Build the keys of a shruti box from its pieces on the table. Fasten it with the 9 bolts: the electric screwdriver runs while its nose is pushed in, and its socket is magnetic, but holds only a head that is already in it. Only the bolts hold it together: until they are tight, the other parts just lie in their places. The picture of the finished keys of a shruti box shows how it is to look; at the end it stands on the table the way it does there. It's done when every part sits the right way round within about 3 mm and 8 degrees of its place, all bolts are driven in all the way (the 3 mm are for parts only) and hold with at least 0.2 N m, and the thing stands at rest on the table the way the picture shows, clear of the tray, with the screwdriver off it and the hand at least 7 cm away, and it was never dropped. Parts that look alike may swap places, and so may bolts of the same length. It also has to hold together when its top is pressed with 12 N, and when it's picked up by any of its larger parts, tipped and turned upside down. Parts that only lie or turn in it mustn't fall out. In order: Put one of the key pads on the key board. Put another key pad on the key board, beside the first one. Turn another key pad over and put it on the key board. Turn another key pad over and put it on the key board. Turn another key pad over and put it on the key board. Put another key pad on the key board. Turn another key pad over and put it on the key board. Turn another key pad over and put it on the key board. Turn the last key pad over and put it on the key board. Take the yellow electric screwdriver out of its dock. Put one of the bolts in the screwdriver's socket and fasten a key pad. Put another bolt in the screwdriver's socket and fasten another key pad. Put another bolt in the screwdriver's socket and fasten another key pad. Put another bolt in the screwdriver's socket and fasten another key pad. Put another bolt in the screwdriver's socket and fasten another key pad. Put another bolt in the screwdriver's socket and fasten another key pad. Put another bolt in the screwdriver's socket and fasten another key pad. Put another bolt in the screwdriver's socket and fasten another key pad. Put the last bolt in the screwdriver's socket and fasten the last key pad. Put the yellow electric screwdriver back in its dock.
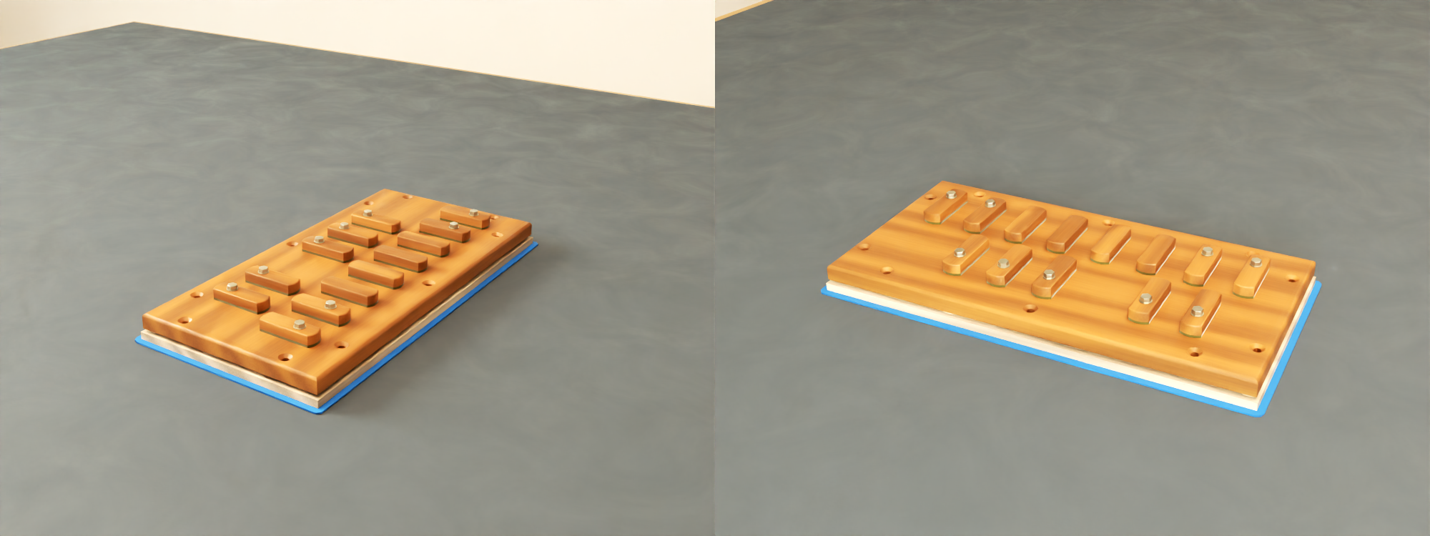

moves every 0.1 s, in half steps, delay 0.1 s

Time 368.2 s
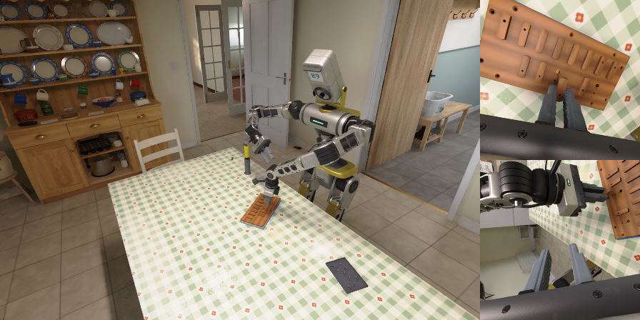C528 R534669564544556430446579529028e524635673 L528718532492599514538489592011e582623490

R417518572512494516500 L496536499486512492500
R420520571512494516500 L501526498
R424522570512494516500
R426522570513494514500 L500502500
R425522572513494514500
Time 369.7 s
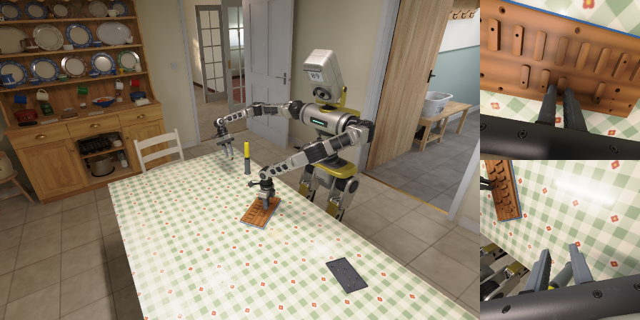C528 R476689623526588461415540535028e526631676 L527725531501600500547499588011e577628499

R454540589513492512500
R456542587515490513500
R462546589515490513500
R470548589515492513500
R484548593517492515500
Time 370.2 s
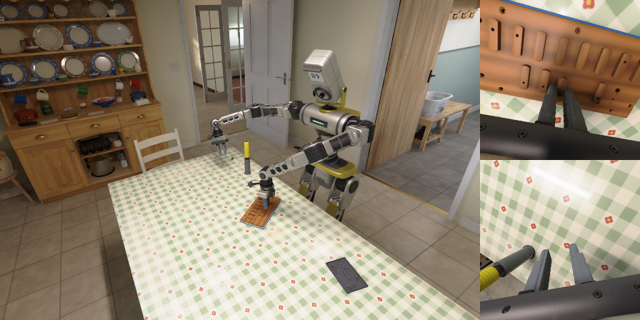C528 R463700647517595474409526532028e524634673 L527725531501600500547499588011e577628499

R497548597517490515500
R511546599517490513500
R523546594516492511500
R538544588516492511500
R549540585516492511500
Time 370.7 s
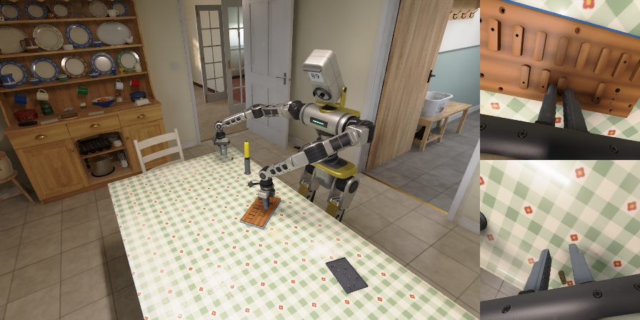C528 R464713672508599489404510527028e528635677 L527725531501600500547499588011e577628499

R553536571512492510500
R547536553509494507500
R533538530505496504500
R516538511
R506528500502500501500
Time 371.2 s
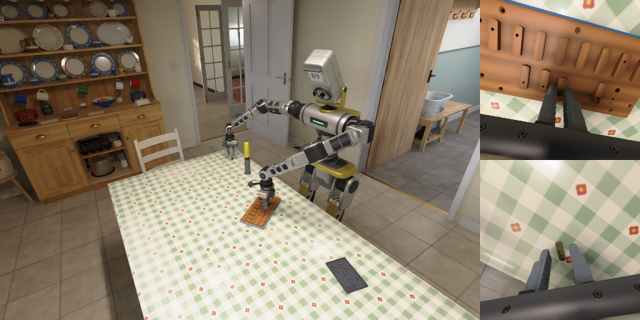C528 R476724689500600499402501521028e536629686 L527725531501600500547499588011e577628499

hold
hold
hold
R498500499
hold
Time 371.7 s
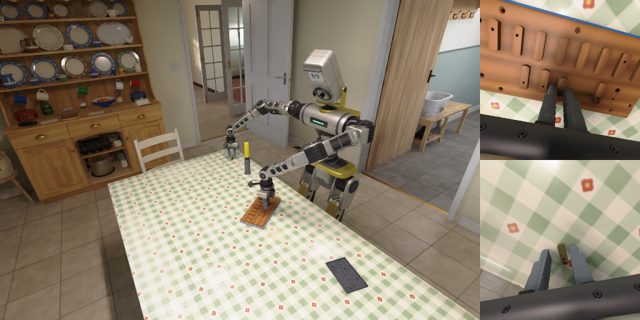C528 R476727689500600500402500521028e536631686 L527725531501600500547499588011e577628499

hold
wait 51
R502510501 L499504502498500499500
R502520501 L498510506
R500524500 L498510506
R498520499 L499508502
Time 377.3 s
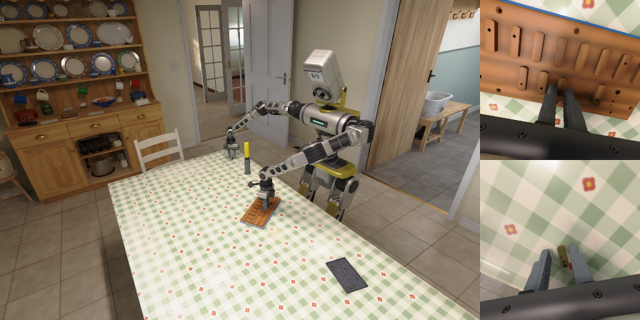C528 R476730689500600500402500521028e535632685 L527727532501600499547500588011e576629500

R498512499 L500508500
L502508501501500498500
L502506501
L502508501
R500498500500500500472
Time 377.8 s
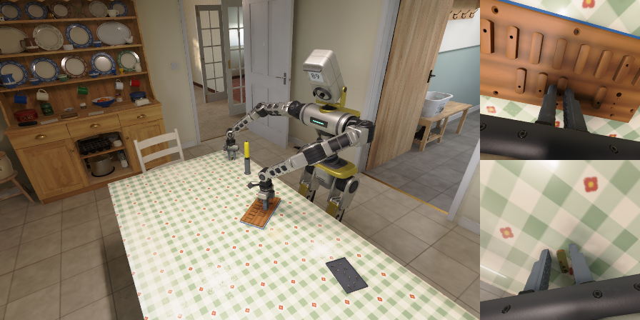C528 R476732689500600500402500521028e535635684 L527728532502600499547500588011e576631501

hold
hold
hold
hold
hold
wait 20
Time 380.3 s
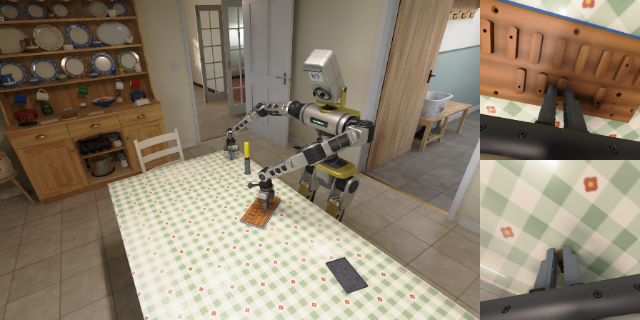C528 R476732689500600500402500521011e535634684 L527728532502600500547500588011e576631501

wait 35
L504506499
L506506500
hold
L504502499
L504502499
hold
hold
L504504499
L504506501
hold
hold
hold
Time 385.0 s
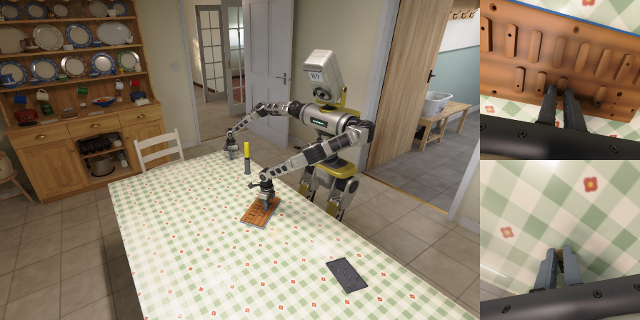C528 R476732689500600500402500521011e535634684 L527728532501600499547500588011e576631501

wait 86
L504506499500500500515
L504506499500500500508
hold
hold
R499492502 L500496500
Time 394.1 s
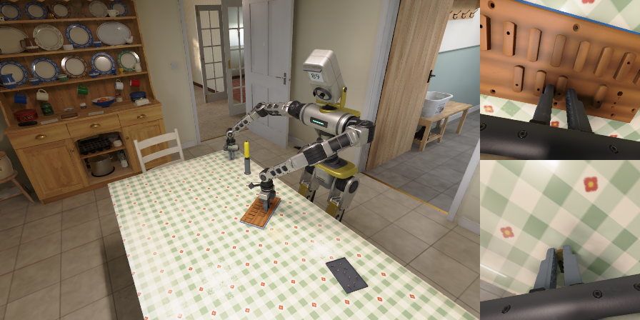C528 R476732689500600500402500521011e535634684 L528729532501600499547500588019e576631501

R499474502 L499480502
R504452495498500499500 L503464503507494504500
R514434479495502496500 L513460499523482513500
R524422467493504496500 L520462495540470520500
R528414460493504494500 L524466494556462524500
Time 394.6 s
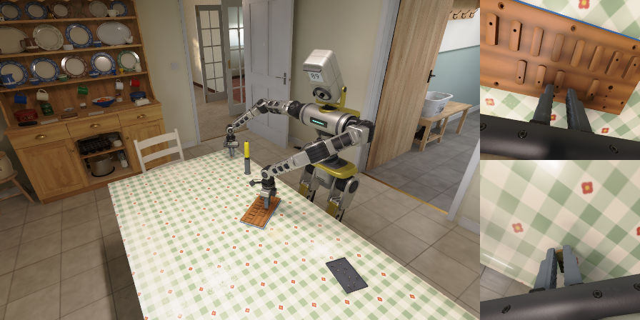C528 R477723687501600498402501522011e537627687 L529723532497600507542495591019e579626494

R533414455491504493500 L528468497564458522500
R537416450490506493500 L530466498570458518500
R538416446490506493500 L528464496573460514500
R538412446490506493500e537464517 L529462494576464511500
R538412446490506491500 L532462490577468507500
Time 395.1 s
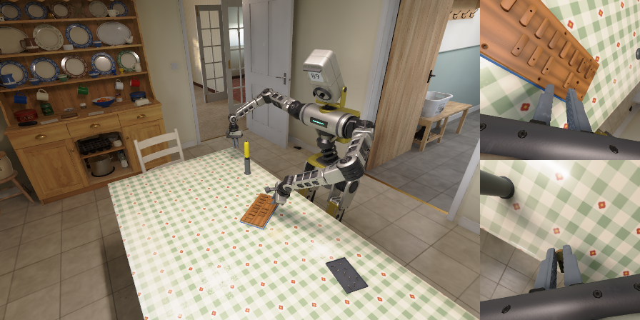C528 R486699675506599491404508526011e547612693 L536713532468578554512447584019e608634470

R538414448488506490500 L533460485577474505500
R537418450488506490500 L536460483580480504500
R538416448488506490500 L535456485583484501500
R538416446488506490500 L529460494575488500500
R537418444488508490500 L513470506556494501500
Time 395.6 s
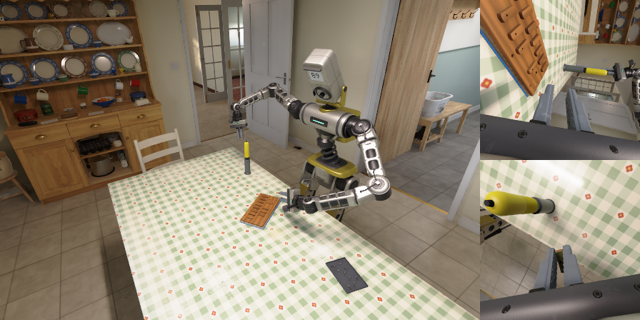C528 R497676661512597481406517530011e556605696 L545702528449525583499404529019e638658470

R536418439488508490500 L498482520535498502500
R537418436488506490500 L486492527518500501500
R541416437489506488500 L485500523
R543416437487508488500 L492500512
R541420437485508487500
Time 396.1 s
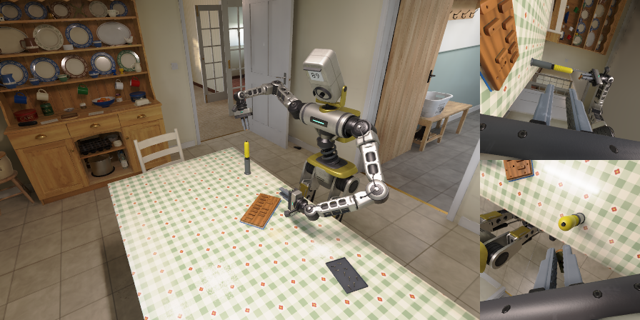C528 R507653645519594471410528534011e560602697 L545698532447500585500400499019e639666476

R538426434485508485500
R537430427485508485500
R541432422485508485500
R544434419486508484500
R547440416484508483500
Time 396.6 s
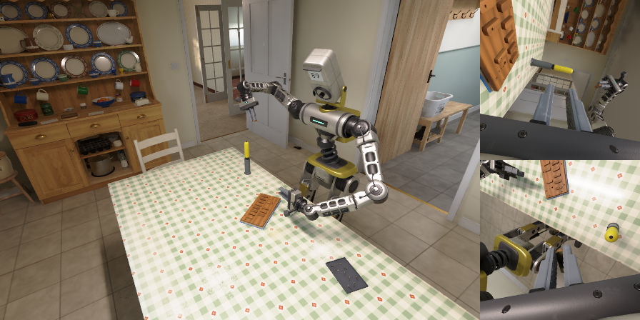C528 R518633627527587458417543536011e556604696 L545698532447500585500400500019e639666476

R545446413483510481500e441548479
R544452413481510478500
R538464409479510478500
R536476402480512476500
R535488398480512474500
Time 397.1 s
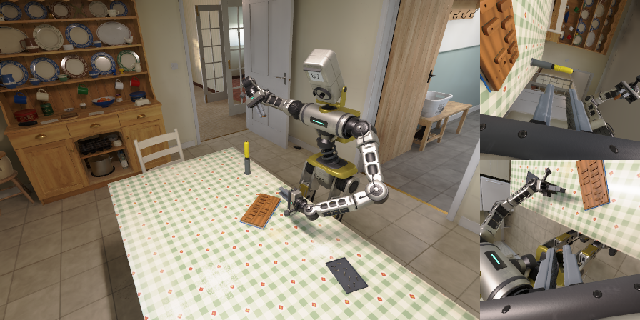C528 R529620606536575444428560535011e538619688 L545698532447500585500400500019e639666475

R532508395480510474500
R528528400480510474500
R524546409480510474500
R517560418482508474500
R509570426484508477500
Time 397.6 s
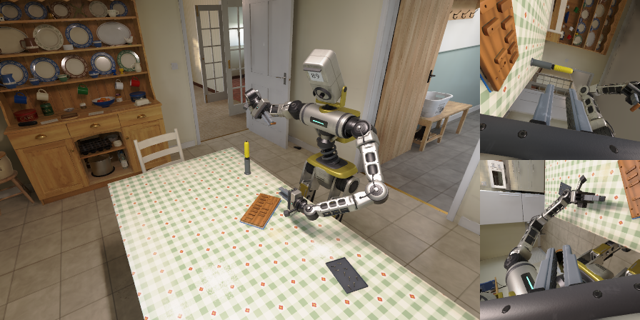C528 R539623577546551428450583527011e526635675 L545698532447500585500400500019e639666475

R503576430485506479500
R500584435487506480500
R499590439489506480500
R498592448488504482500
R496592455490504485500
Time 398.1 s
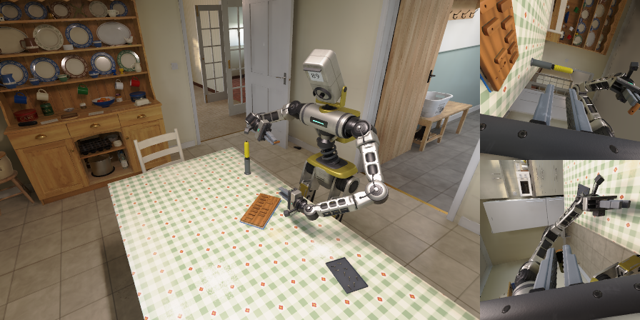C528 R541643558552530420470594517011e527651667 L545698532447500585500400500019e639666475

R496596457490504485500
R496598457492502485500
R495596459492502485500
R493596460492502485500
R489596464492502485500
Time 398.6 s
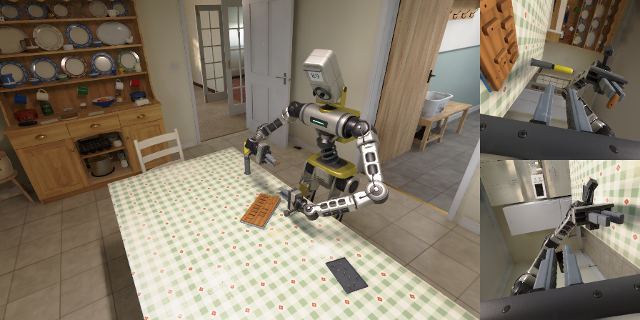C528 R540668546553514417485599508011e535669658 L545698532447500585500400500019e639666475

R486596467493502488500
R488596470493502488500
R491584474494500490500
R493562479496500493500
R496538484
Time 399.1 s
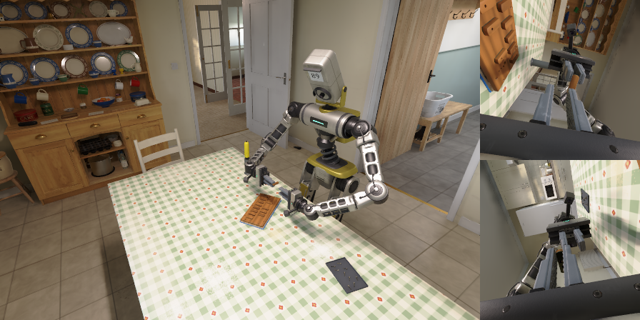C528 R537694537554501416498600500011e544682645 L545698532447500585500400500019e639666475

hold
hold
hold
hold
hold
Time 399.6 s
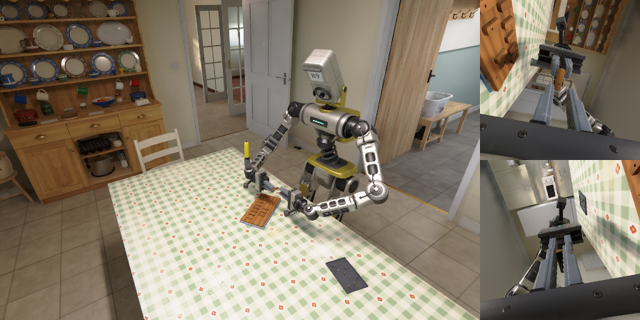C528 R537698535554500416499600499011e545683641 L545698532447500585500400500019e639666475

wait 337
L499500502
L496502507
L490504512
L485504517498502501500
L484504520
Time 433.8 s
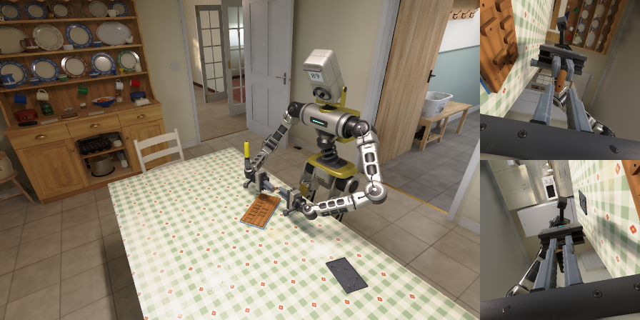C528 R537698535554500416499600499011e545683641 L543698534447500585500400500019e638667476

L486502521
L488502520
L492500512
L497500503500500500481
L500500500
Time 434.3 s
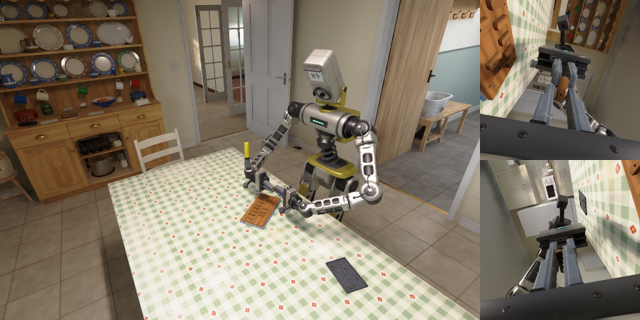C528 R537698535554500416499600499011e545683641 L540699539447500585500400501019e634668478

hold
R500500500
R500500500501500498517
hold
hold
hold
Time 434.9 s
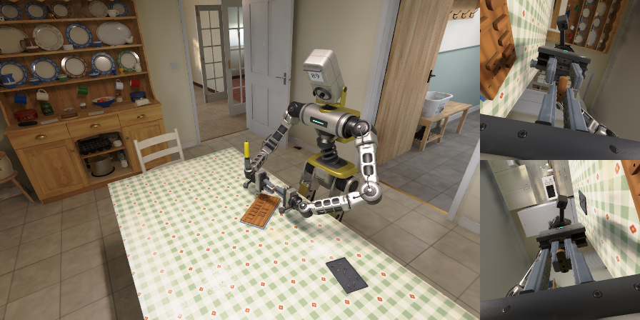C528 R537698535554500416500600500028e545683641 L540699539447500585500400501011e634668478

hold
R491500510
R483498524500500500528
R491486539505500504500 L506500493498500499500
R508468546512500508500 L511504484492500500500
R526448547521500514500 L505514495468502501500
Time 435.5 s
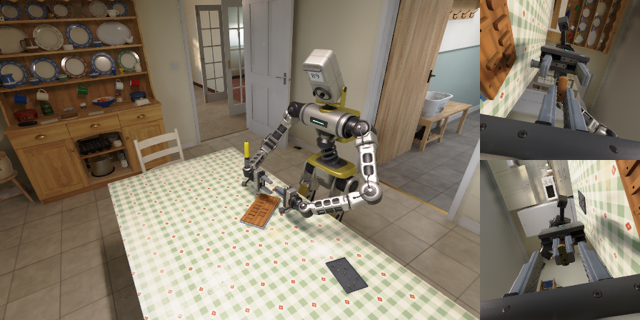C528 R535697540554501416499600501056e544682645 L541699538447501585500400501011e634668478

R538434548530500519500e470438585 L496528515439506501500
R530430548539500524500 L490532528425512502500e444420457
R515430548546500528500 L490534528423514501500
R492440550550500529500 L490534526428518498500e398394479
R469454551552500529500 L493530523430522497500e385390503
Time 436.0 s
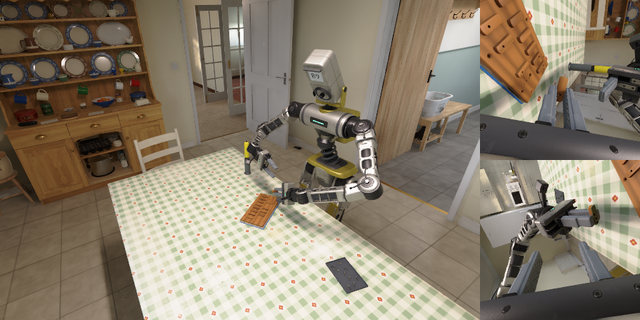C528 R541681553549538422480593532056e533663665 L540706542454544577504414551011e624652469

R451462555554500530500 L494530521431526495500
R439470568552500529500 L493530517430532491500e360378562
R431478582548500528500e480448505 L492534512425538485500
R433482591540502526500 L494532515422540480500e388440610
R440484593535500522500 L491526516427542479500
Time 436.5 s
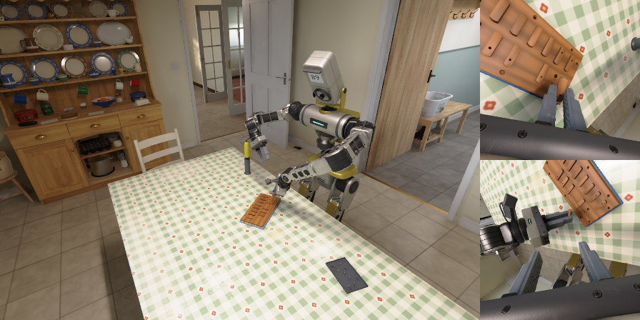C528 R528671570532581450458559569056e523645666 L538715547476587543521461590011e590623481

R449490598532500518500 L496532515442538477500
R451488600529500516500 L499534510456532479500e453524586
R458488603527500516500e526464547 L504534507475520487500e478540550
R466490605525500513500 L505532505490508493500
R471488604521500512500 L501520502
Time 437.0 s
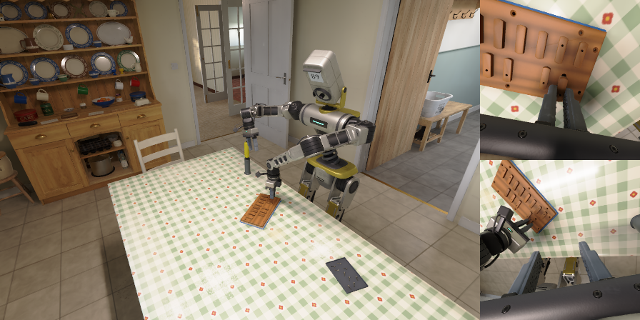C528 R514667597515596476451528582056e527633676 L537723551500600501547499589011e573624505

R474490605520500512500
R476484607520500512500
R478482606518500511500
R483490597514500508500e560448538
R487502582512500508500
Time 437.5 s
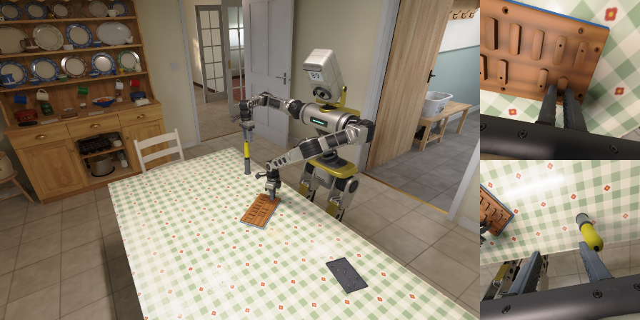C528 R506663626503600494449507586056e541617690 L538726551501600500547500588011e573626506

R492516552
R495526524504500501500
R498518508
hold
R500500500
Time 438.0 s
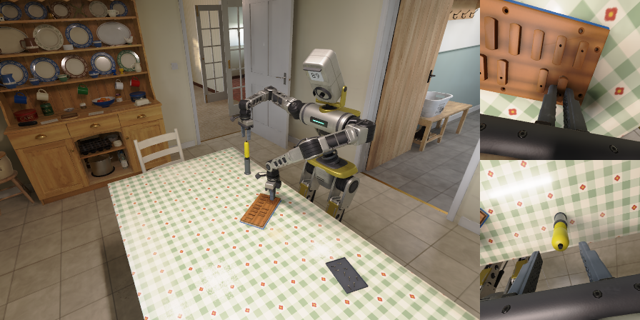C528 R504667638500600499449501586056e549610694 L538726551501600500547500588011e573626506

hold
hold
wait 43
L500504500
L498508501e503516497
L498508501
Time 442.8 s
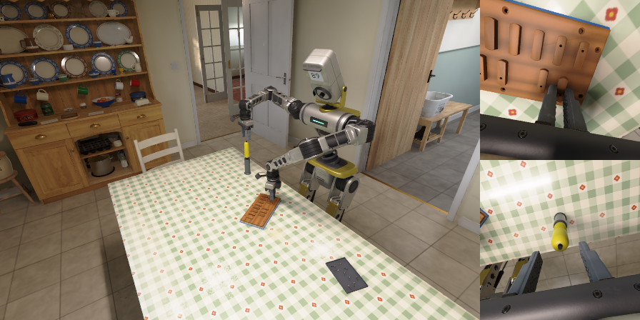C528 R504667638500600500449500586056e549610694 L537726551501600500547500588011e573627506

L500506500e504518493
Re500496500 L500506500
L500508500
L498506501
L499508502
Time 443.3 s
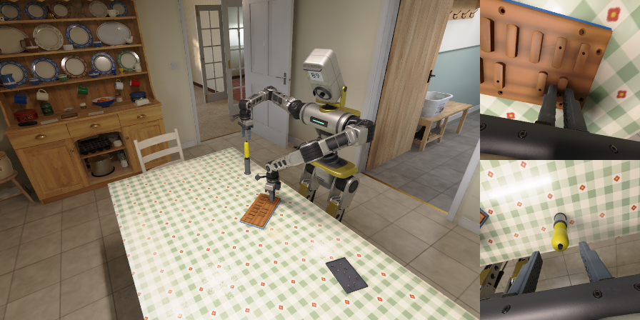C528 R504667638500600500449500586056e549610694 L537728551501600500547500588011e574630506

hold
hold
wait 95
L498502501500500500514
L498502501500500500508
hold
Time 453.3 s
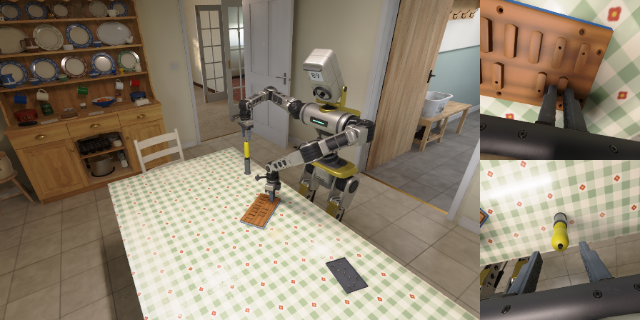C528 R504667638500600500449500586056e549610694 L537728551501600499547500588013e574631506

hold
L502496501500500500496
L502482499
L505468491500494500500
L516468467500472500500
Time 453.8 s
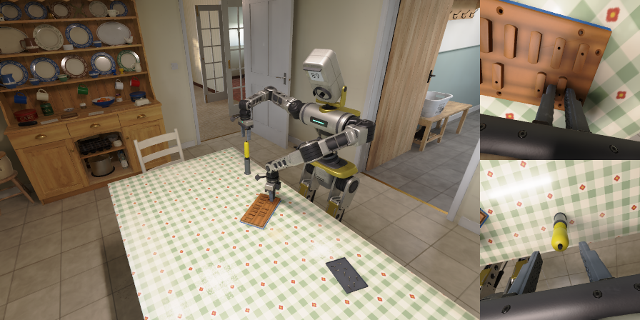C528 R504667638500600500449500586056e549610694 L537727551501600499547500588015e574630506

L529476442500452500500
L539488420500434500500
L545496407500424500500
L551500402500420500500e563496416
L551500402500420500500e576508416
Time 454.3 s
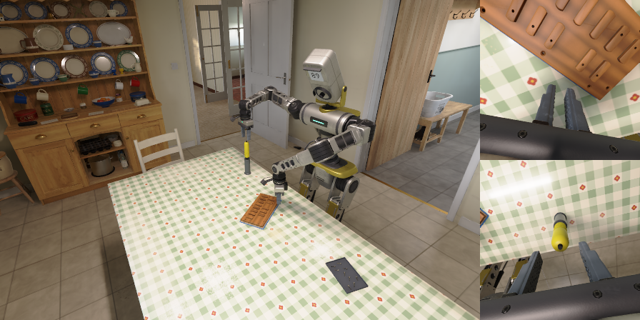C528 R504667638500600499449501586056e549610694 L545722534501600500501500600015e582622491

Re500502500 L551500407501422498500
L549500408501422498500e581510434
L549502408500420500500
L548500405500420500500
L550500406500422500500
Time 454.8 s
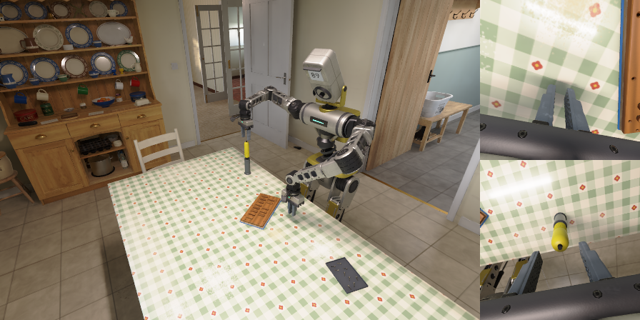C528 R504667638500600499449501586056e549610694 L559722509501600501433500574015e604624471

L551496408498422499500
L551498408499420498500e594512469
Re500502500 L549500408501420498500
L547500407500422500500e583508484
Re500490500 L545498407498422499500
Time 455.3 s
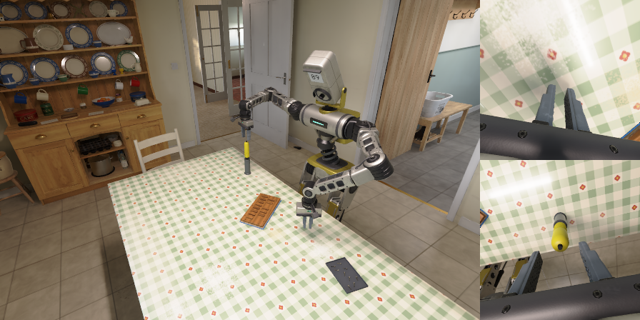C528 R504667638500600500449501586056e549612694 L574721484501600501400501509015e628625461

L550500404501420498500
L547492399500420500500
L551496402500422500500
L547496407498422499500
L547500407498422499500
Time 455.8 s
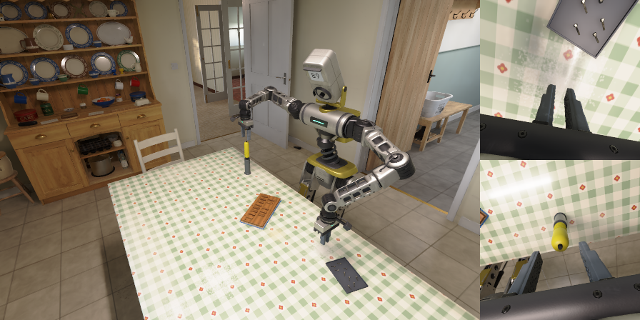C528 R504667638500600500449500586056e549610694 L587720458500600501421501439015e646625460

L549506408500426500500
L541514422500436500500
L529524442500452500500
L513530468498474499500
L506530487498490499500
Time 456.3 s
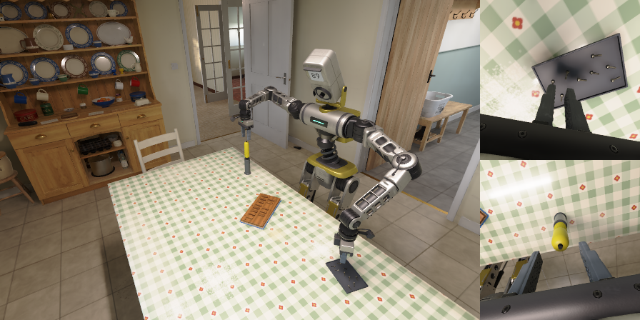C528 R504667638500600500449500586056e549610694 L598723437500600501473501404015e651627461

L501518498
L500506500
hold
hold
hold
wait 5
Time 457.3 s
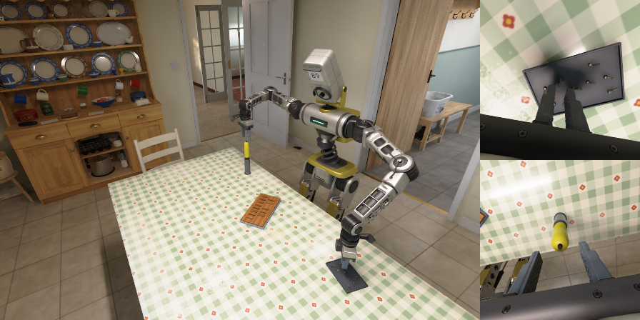C528 R504667638500600500449500586056e549610694 L599727435500600500477500403015e650628461

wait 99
R500508500 L498506499500502500493
R500522500 L498518499500506500500
R498540499 L499522502500508500500
R497558497 L500514500
R497566497 L500508500
R498568499
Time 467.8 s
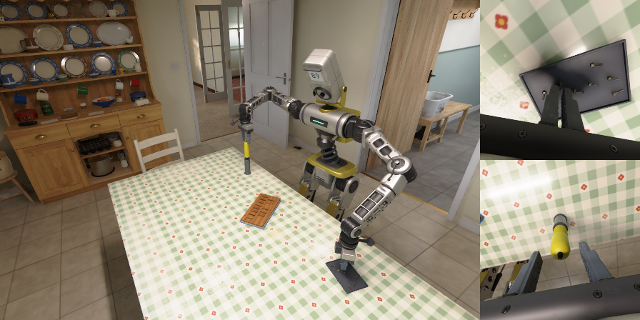C528 R504675638500600500449500586056e548611694 L599731435500600500473500404007e648630461

R500560500 L499504502
R500546500
R500528500 L500504500
hold
L500502500
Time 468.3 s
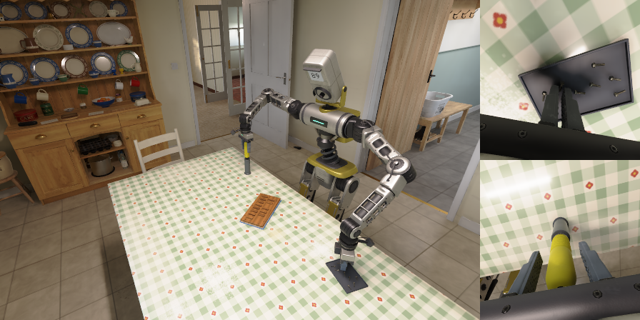C528 R504689637500600500449501586056e545613693 L598732435500600500473500404007e647631461

L500504500
L498504499
L498504499
hold
L499502502
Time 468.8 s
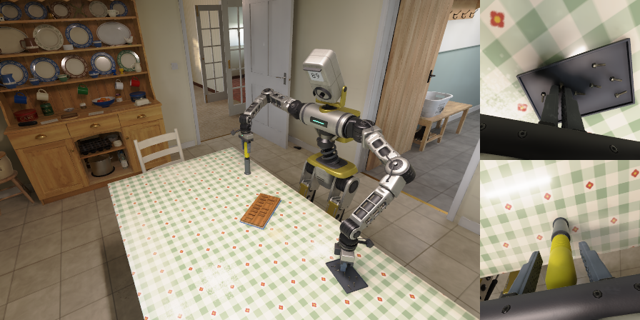C528 R504689637500600500449501586056e545613693 L598733435500600500473500404007e647631461

R500500500500500500460 L499502502500500500493
R500500500500500500460
R500500500500500500465
hold
hold
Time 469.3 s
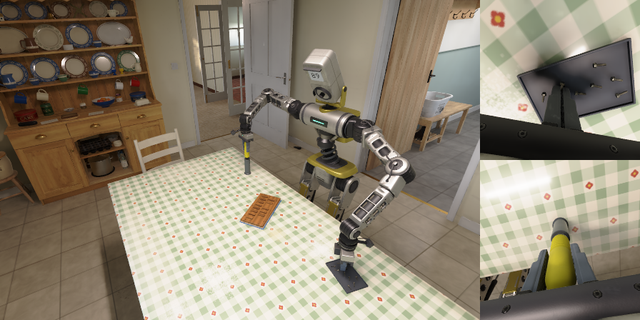C528 R504689638500600500449500586032e545613693 L598733436500600500473500404001e647631461

hold
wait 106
R500490500 L500492500
R500474500 L498476499502502501500
R501446502 L493468510505514505500
R505422505 L482472532507534510500
